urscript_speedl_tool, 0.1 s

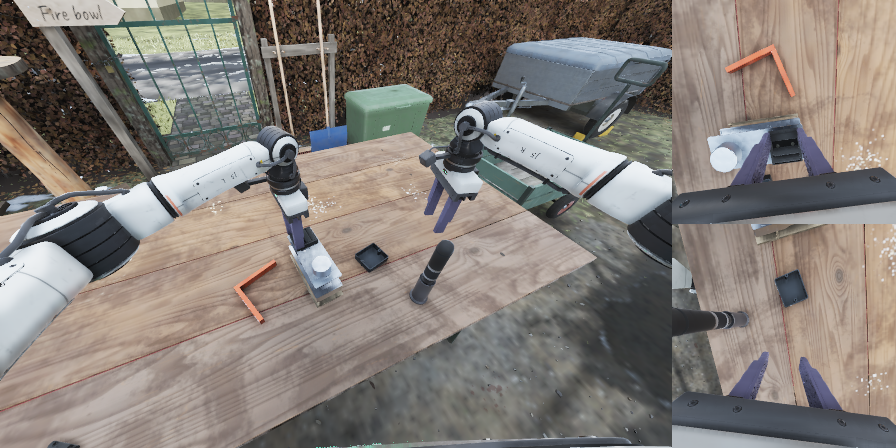R 264 432 433, 0 100 0, -10 0 99, 56. L -110 465 400, 0 100 0, -49 0 87, 48. Base. Head -3 46. Camera 591, 0 72 69, 100 0 0

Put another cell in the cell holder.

speedl(in_tool([0.000, 0.000, 0.000, 0.00, 0.00, 0.00]), a=5) # right
rq_move(143) # right
speedl(in_tool([0.000, 0.000, -0.010, 0.00, 0.00, 0.00]), a=5) # left
rq_move(129) # left
set_base([0.000, 0.000, 0.00])
set_head([0.00, 0.00])
